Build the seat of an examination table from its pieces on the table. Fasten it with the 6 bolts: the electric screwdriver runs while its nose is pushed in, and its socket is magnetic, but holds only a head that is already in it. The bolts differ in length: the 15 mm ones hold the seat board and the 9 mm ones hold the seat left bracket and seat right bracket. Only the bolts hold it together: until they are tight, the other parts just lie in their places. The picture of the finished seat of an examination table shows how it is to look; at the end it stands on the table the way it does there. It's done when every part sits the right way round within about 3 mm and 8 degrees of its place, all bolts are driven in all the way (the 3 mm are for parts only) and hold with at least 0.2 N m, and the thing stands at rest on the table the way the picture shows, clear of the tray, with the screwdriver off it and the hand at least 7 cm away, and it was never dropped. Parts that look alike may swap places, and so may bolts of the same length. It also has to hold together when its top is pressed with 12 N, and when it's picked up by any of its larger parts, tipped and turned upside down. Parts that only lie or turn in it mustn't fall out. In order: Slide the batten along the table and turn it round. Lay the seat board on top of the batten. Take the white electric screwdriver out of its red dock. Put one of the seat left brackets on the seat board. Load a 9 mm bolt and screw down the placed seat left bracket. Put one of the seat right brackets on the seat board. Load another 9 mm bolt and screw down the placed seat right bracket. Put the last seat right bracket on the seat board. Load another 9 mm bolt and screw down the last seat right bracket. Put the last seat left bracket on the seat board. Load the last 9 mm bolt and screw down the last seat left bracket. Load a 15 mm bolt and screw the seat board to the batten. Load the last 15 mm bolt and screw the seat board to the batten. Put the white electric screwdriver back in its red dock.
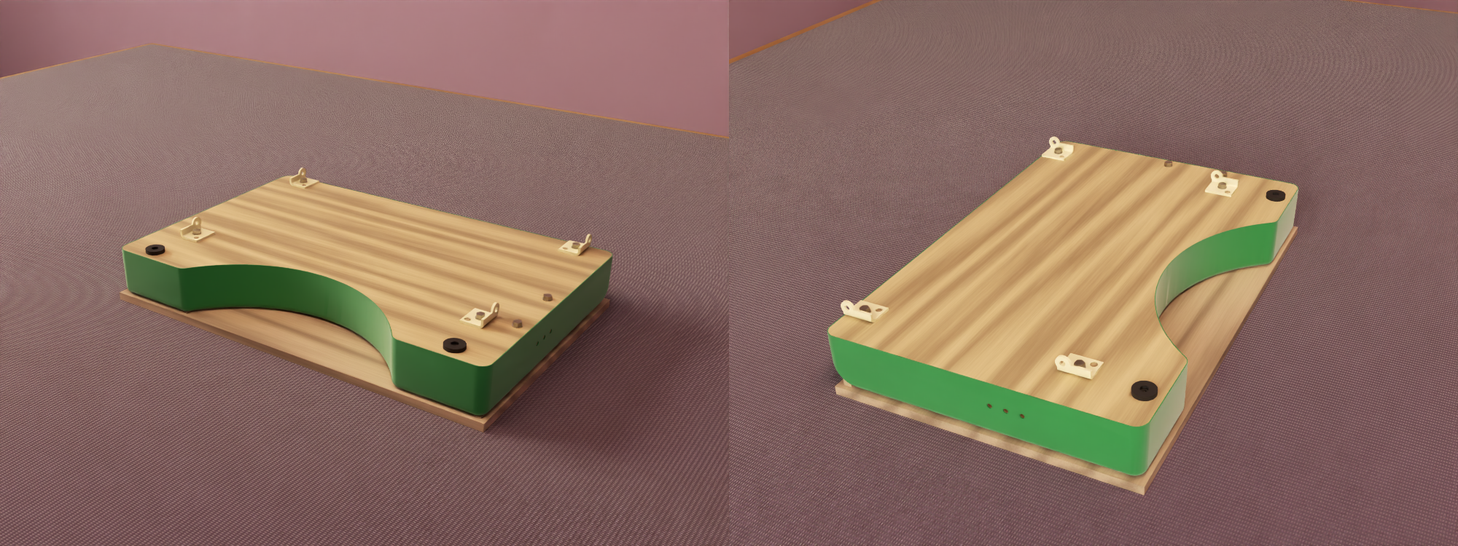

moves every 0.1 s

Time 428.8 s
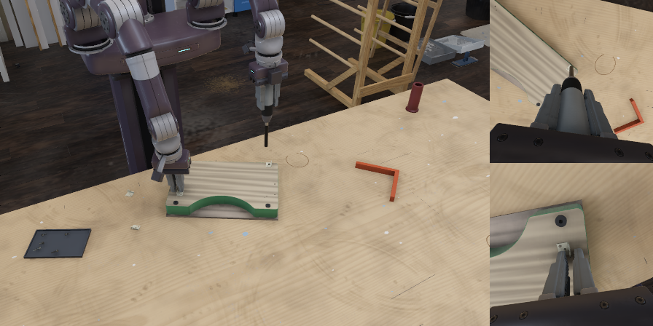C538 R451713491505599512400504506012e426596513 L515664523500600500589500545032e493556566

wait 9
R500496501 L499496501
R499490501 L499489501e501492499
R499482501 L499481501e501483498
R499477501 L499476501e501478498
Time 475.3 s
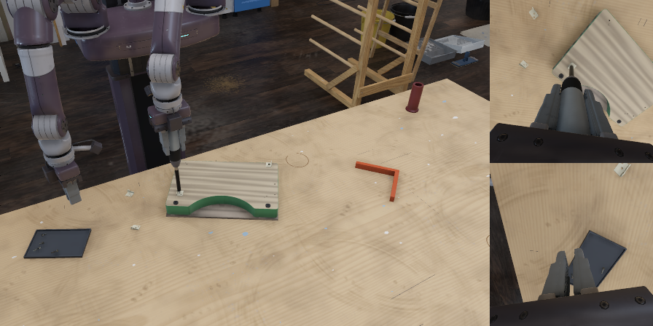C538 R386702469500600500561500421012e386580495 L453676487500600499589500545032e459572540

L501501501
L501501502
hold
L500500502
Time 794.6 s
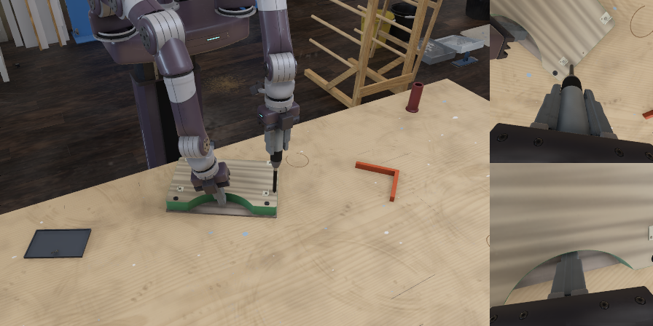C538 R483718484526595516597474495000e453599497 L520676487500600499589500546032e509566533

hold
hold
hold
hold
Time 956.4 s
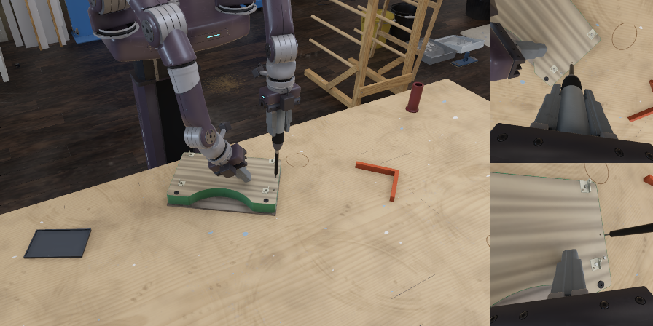C538 R501708497551582527586451488000e452598505 L522670500501600498589500546032e510555540

hold
hold
hold
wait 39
L499500502
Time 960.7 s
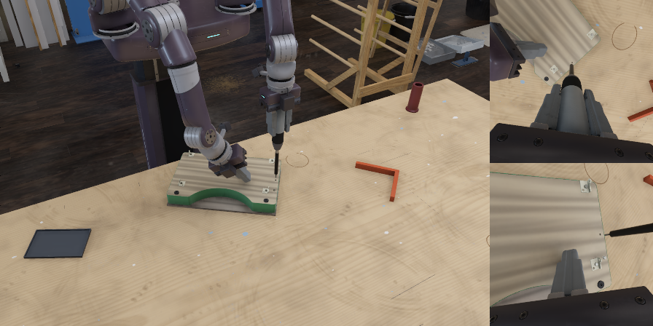C538 R501708497551582527586451488000e452598505 L522670500501600498589500546032e510555540

L499503503
L499505503
L500504502
L500502501
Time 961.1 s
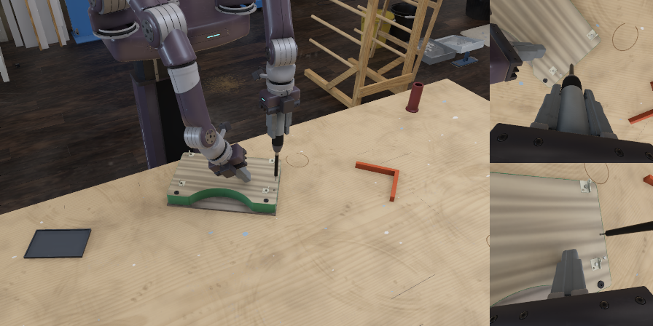C538 R501708497551582527586451488000e452598505 L522673501501600498589500546032e510557539

hold
hold
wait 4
L499499501
L499500501
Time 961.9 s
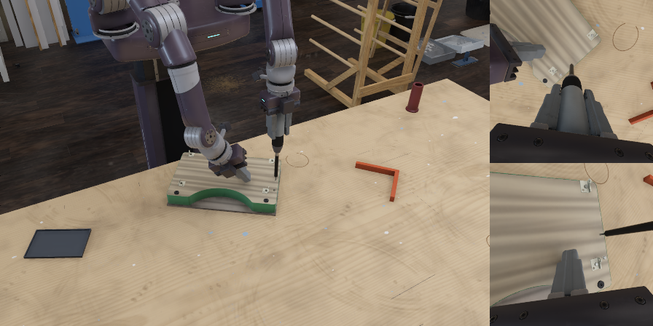C538 R501708497551582527586451488000e452598505 L521673501501600498589500546032e510557539

L499501501
hold
L500500501
L500501501
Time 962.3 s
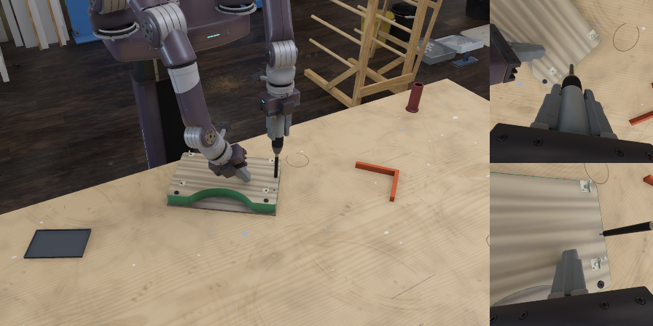C538 R501708497551582527586451488000e452598505 L522674501500600498589500546032e510558538

L499501501
L499501501
L499501501
L500501501
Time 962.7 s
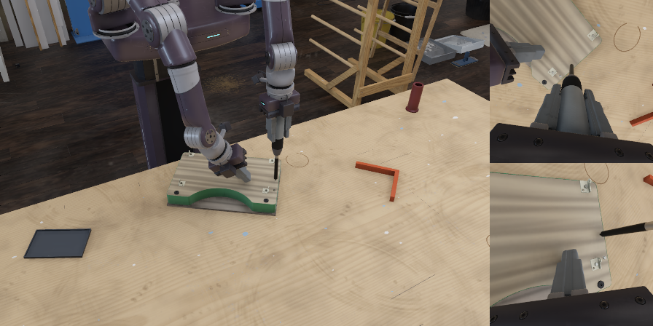C538 R501708497551582527586451488000e452598505 L521675501501600498589500546032e511559538

L500500501
L500501501
L499501501500500499500
hold
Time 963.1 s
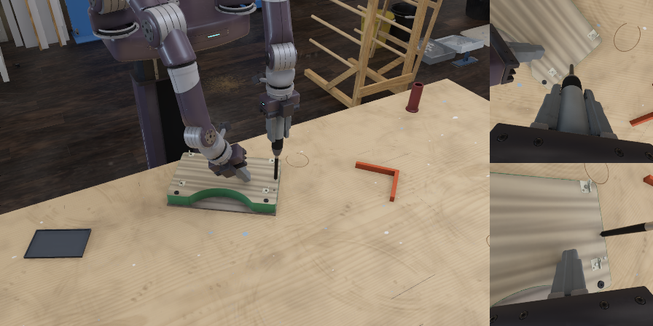C538 R501708497551582527586451488000e453598505 L521675501501600498589500546032e511559538

hold
L500500501
hold
hold
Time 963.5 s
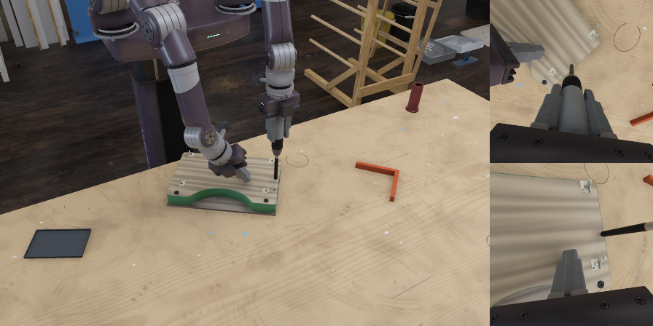C538 R501708497551582527586451488000e453598505 L521675501501600498589500546032e510559538

hold
hold
hold
hold
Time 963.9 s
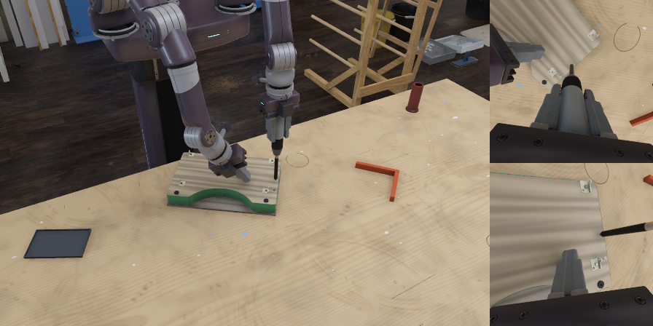C538 R501708497551582527586451488000e453598505 L521675501501600498589500546032e510559538

hold
hold
hold
hold
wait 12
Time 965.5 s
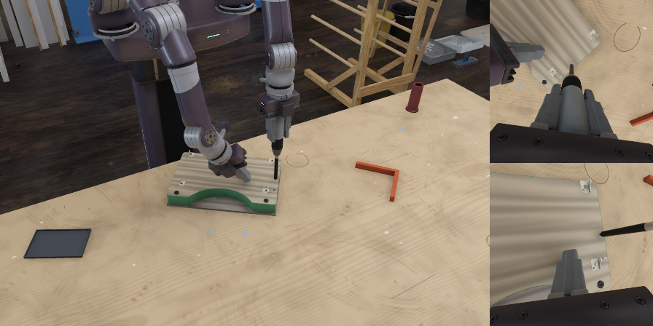C538 R501708497551582527586451488000e453598505 L521675501501600498589500546032e510559538

hold
hold
hold
hold
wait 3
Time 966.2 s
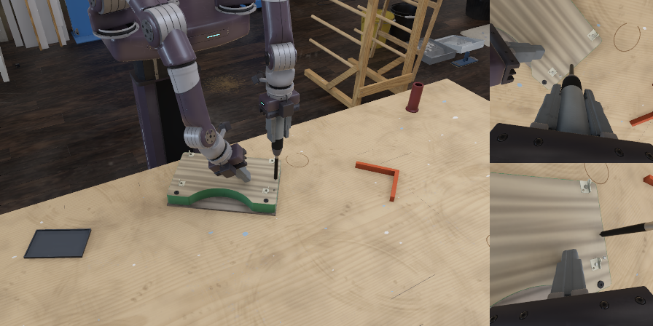C538 R501708497551582527586451488000e453598505 L521675501501600498589500546032e510559538

hold
hold
hold
hold
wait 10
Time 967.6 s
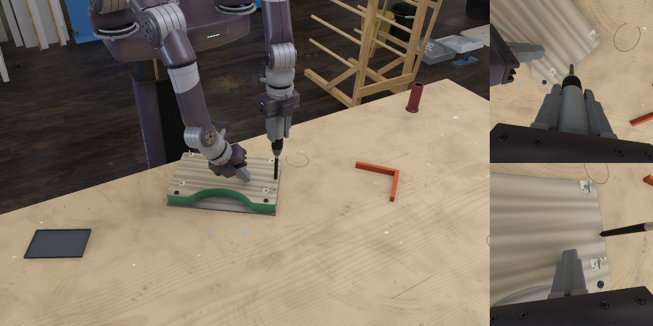C538 R501708497551582527586451488000e453598505 L521675501501600498589500546032e510559538

hold
hold
hold
hold
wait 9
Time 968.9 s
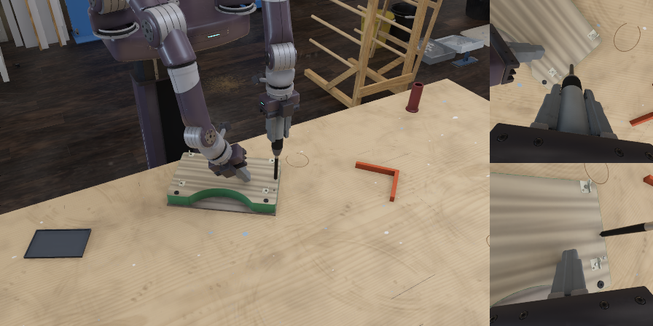C538 R501708497551582527586451488000e453598505 L521675501501600498589500546032e510559538

hold
hold
hold
hold
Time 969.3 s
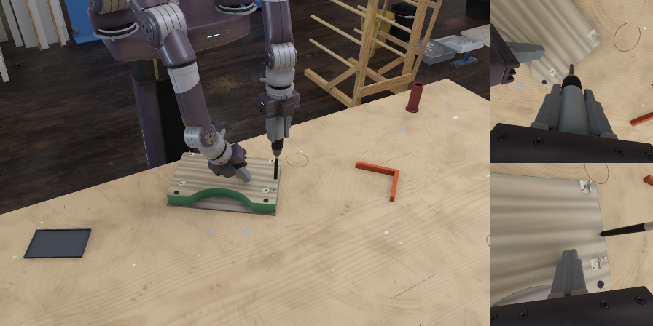C538 R501708497551582527586451488000e453598505 L521675501501600498589500546032e510559538

hold
hold
hold
hold
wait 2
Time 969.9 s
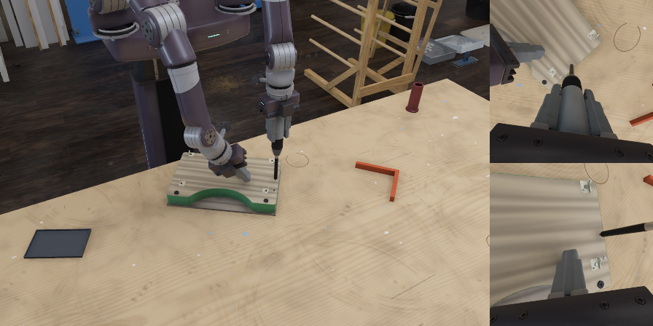C538 R501708497551582527586451488000e453598505 L521675501501600498589500546032e511559538

hold
hold
hold
hold
hold
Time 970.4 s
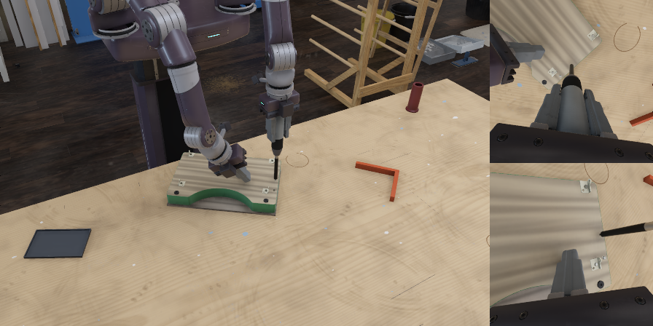C538 R501708497551582527586451488000e453598505 L521675501501600498589500546032e510559538

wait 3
L500499501
L500501501
L499503500
L499505501
L500505501
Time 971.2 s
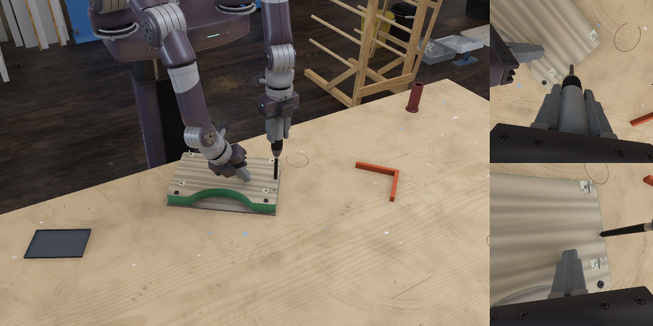C538 R501708497551582527586451488000e453598505 L521676500501600498589500546032e510560537

L500504501
hold
L499503501
hold
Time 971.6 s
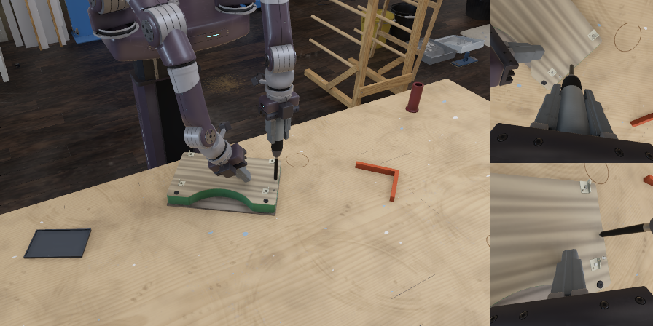C538 R501708497551582527586451488000e453598505 L521677500501600498589500546032e510560537

L499502502500496500500
L500502502499489500500
L500502502500484500500
L500502502500483500500
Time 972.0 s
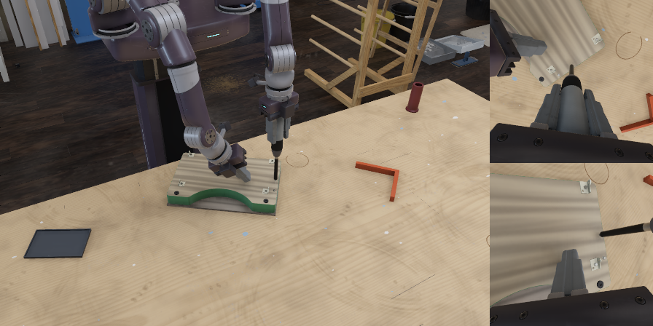C538 R501708497551582527586451488000e453598505 L521676500501600498580500560032e510560537

L499503502500482500500
L500503501500483500500
L500502501500483500500
L500502501500482500500
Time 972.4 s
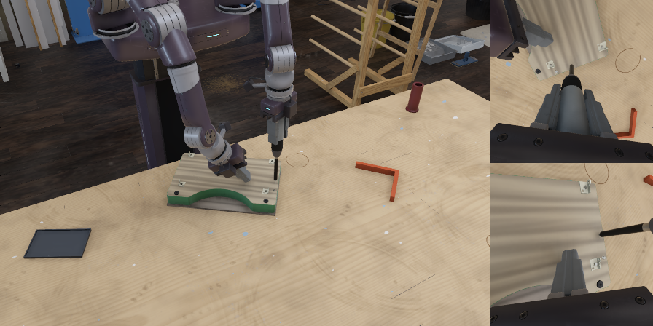C538 R501708497551582527586451488000e453598505 L521677501502600499562500579032e510560537

L500502501500482500500
L500502501500483499500
L500502501500483499500
L500503501499483499500
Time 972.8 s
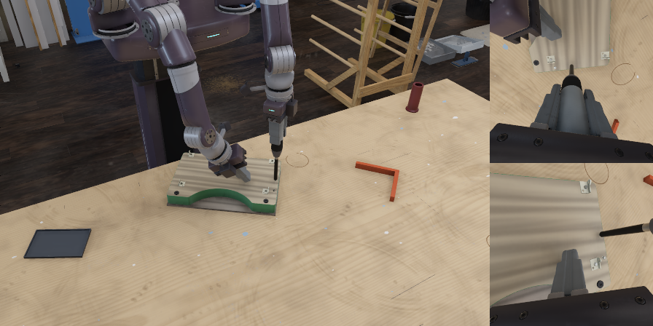C538 R501708497551582527586451488000e453598505 L521677500502600500539499592032e510561537

L500503502499483500500
L500502501500483500500
L500502501500483500500
L500503502500483499500
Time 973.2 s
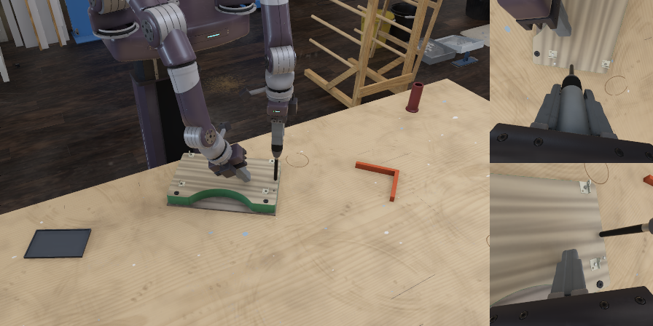C538 R501708497551582527586451488000e453598505 L522677501502600500515500599032e510561537

L500503502500483499500
L500502502500482499500
L500502502500483499500
L500503502500483500500
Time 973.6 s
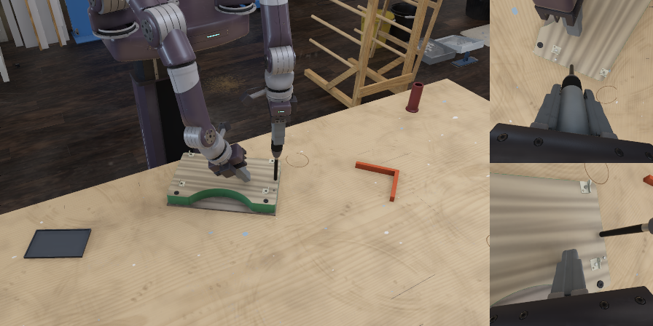C538 R501708497551582527586451488000e452598505 L521677501502600501489500599032e510561537

L500503502500483500500
L500503502500483499500
L500503502500482499500
L500502502500483499500
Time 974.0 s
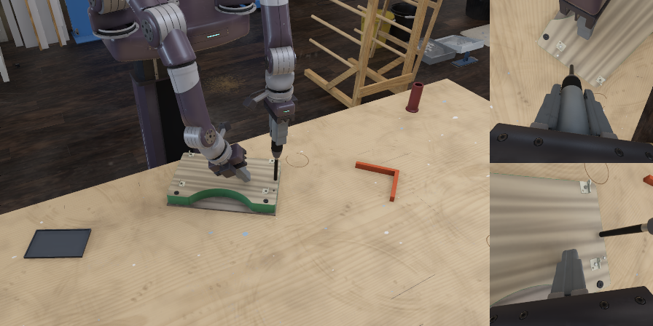C538 R501708497551582527586451488000e453598505 L521677501502600501464500593032e510561537

L500502502500483499500
L499503502500483499500
L499503501500483500500
L500503501500483500500
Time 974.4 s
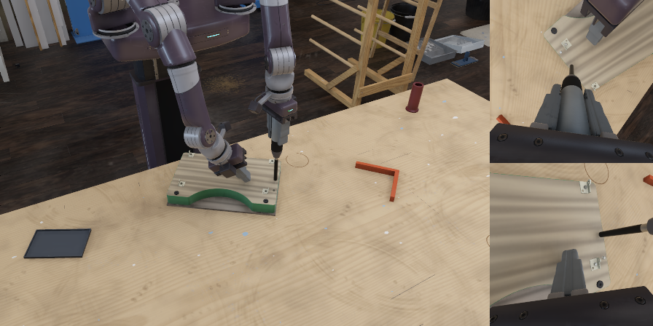C538 R501708497551582527586451488000e453598505 L521677501501600502442499581032e510561537

L500503501500483500500
L500502502500483499500
L499502502500483499500
L499503502500483499500
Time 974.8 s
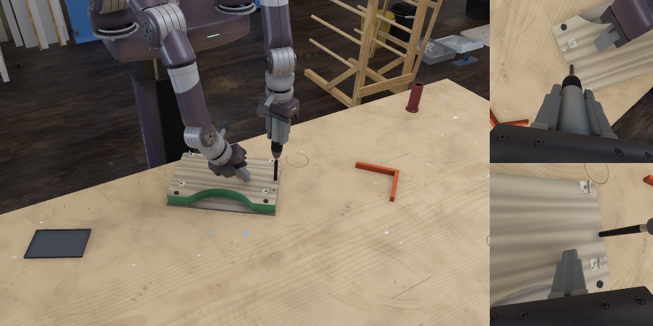C538 R501708497551582527586451488000e453598505 L521677501501600502423500564032e510562537

L499503502500483500500
L499503502500482500500
L499502501500483500500
L499503501500483500500
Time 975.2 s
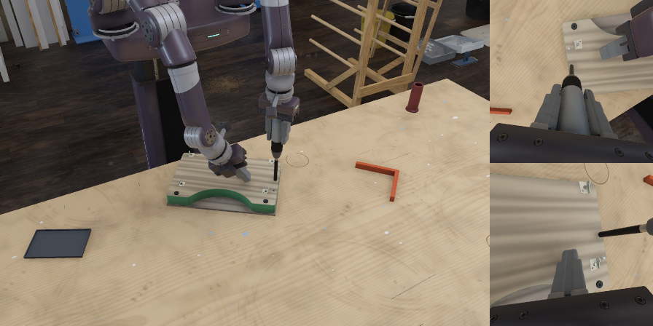C538 R501708497551582527586451488000e453598505 L521677501501600503409499542032e510562537

L499503501500483500500
L499503501500483500500
L499502501500487500500
hold
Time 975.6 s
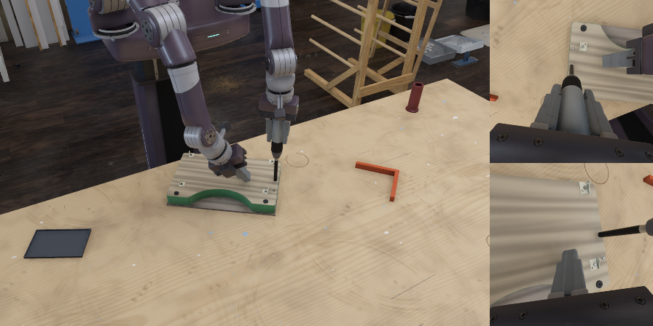C538 R501708497551582527586451488000e453598505 L521678501500600503403500523032e510562536

L500500501
L500497502
L500496502
hold
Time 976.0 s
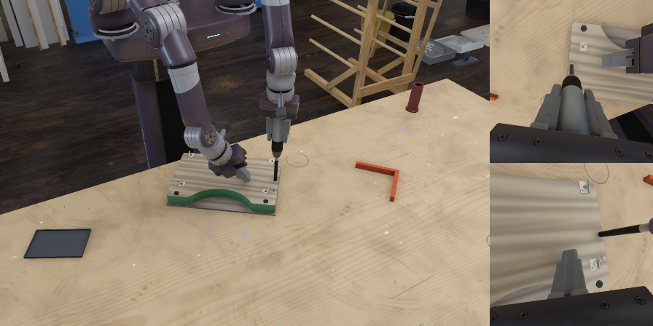C538 R501708497551582527586451488000e453598505 L521677501500600503403499522032e511561537

hold
hold
hold
hold
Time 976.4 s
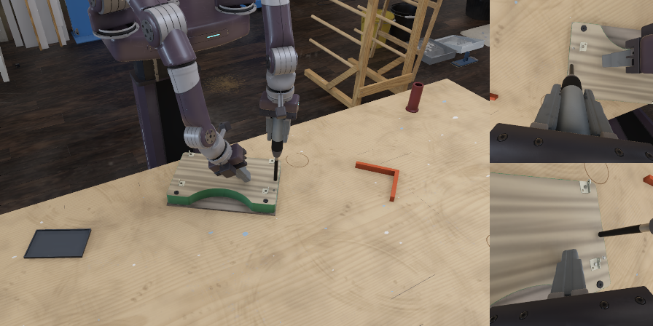C538 R501708497551582527586451488000e452598505 L521677501500600503403499522032e511561537

hold
hold
hold
hold
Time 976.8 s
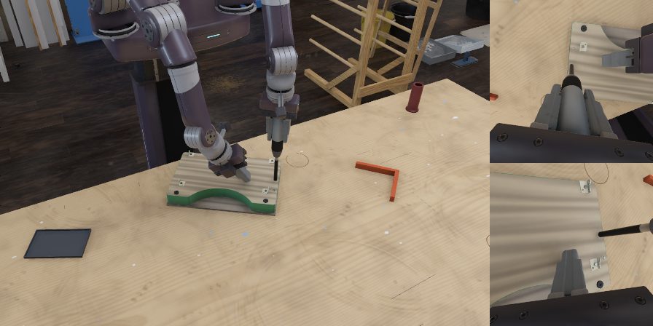C538 R501708497551582527586451488000e452598505 L521677501500600503403499522032e511561537

hold
hold
hold
hold
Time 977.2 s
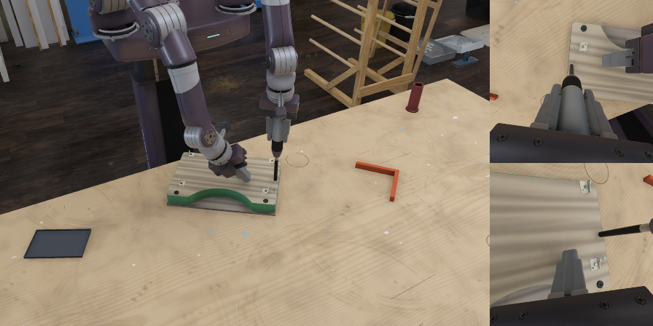C538 R501708497551582527586451488000e452598505 L521677501500600503403499522032e511561537

hold
hold
hold
hold
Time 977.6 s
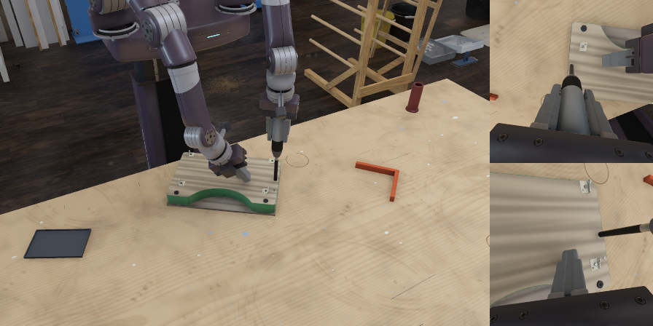C538 R501708497551582527586451488000e452598505 L521677501500600503403499522032e511561537

hold
hold
hold
hold
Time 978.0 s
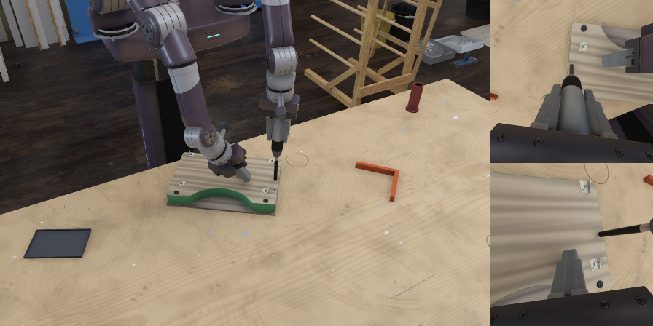C538 R501708497551582527586451488000e452598505 L521677501500600503403499522032e511561537

hold
hold
hold
hold
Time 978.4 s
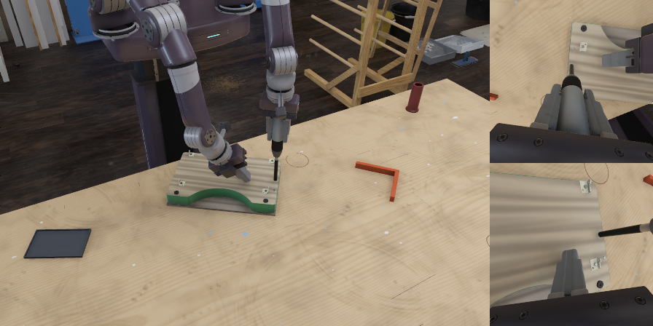C538 R501708497551582527586451488000e452598505 L521677501500600503403499522032e511561537

hold
hold
hold
hold
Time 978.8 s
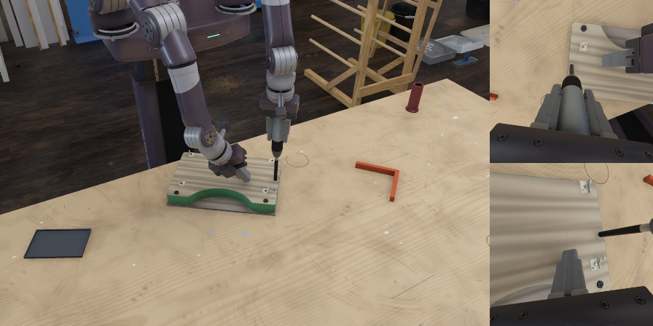C538 R501708497551582527586451488000e452598505 L521677501500600503403499522032e511561537

hold
hold
hold
hold
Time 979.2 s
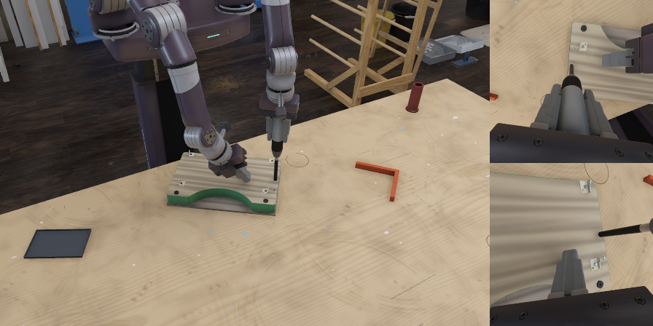C538 R501708497551582527586451488000e452598505 L521677501500600503403499522032e511561537

hold
hold
hold
hold
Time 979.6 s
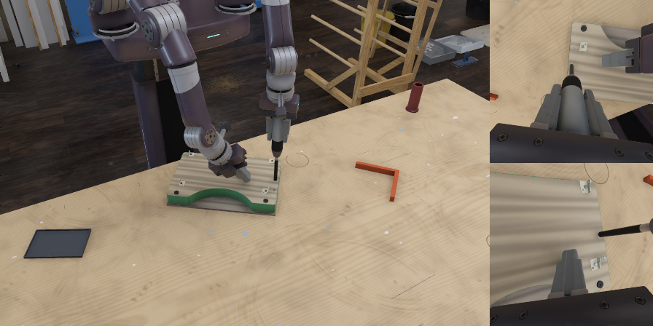C538 R501708497551582527586451488000e452598505 L521677501500600503403499522032e511561537

hold
hold
hold
hold
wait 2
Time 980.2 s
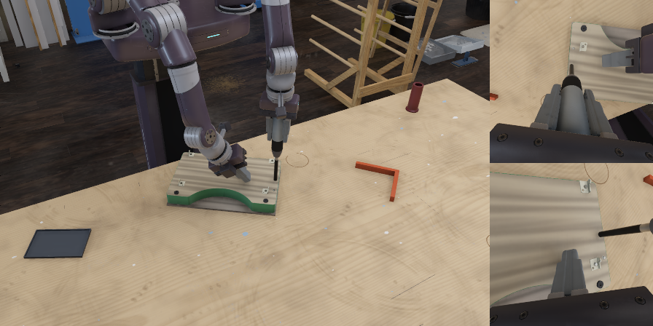C538 R501708497551582527586451488000e452598505 L521677501500600503403499522032e511561537

hold
hold
hold
hold
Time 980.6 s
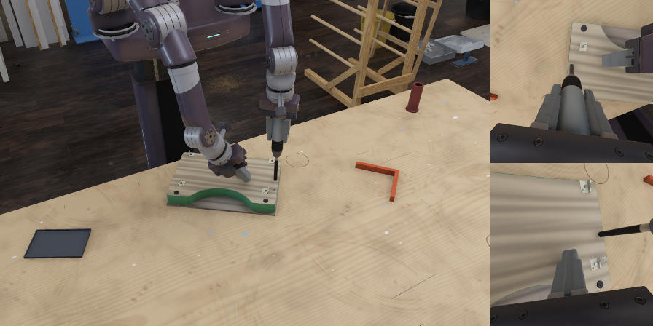C538 R501708497551582527586451488000e452598505 L521677501500600503403499522032e511561537

hold
hold
hold
hold
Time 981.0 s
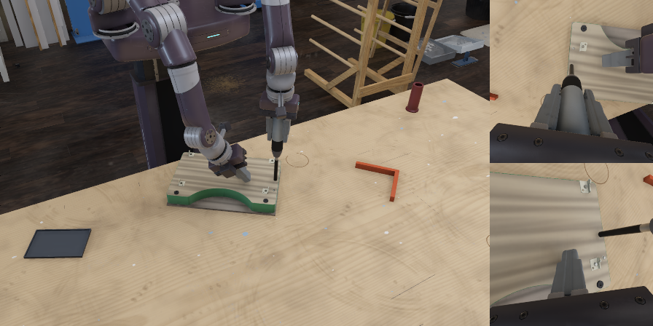C538 R501708497551582527586451488000e452598505 L521677501500600503403499522032e511561537

hold
hold
hold
hold
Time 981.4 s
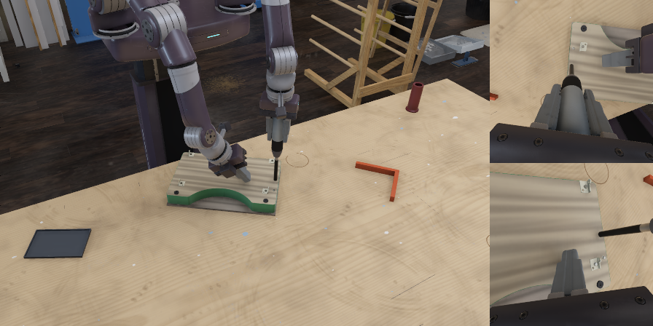C538 R501708497551582527586451488000e452598505 L521677501500600503403499522032e511561537

hold
hold
hold
hold
hold
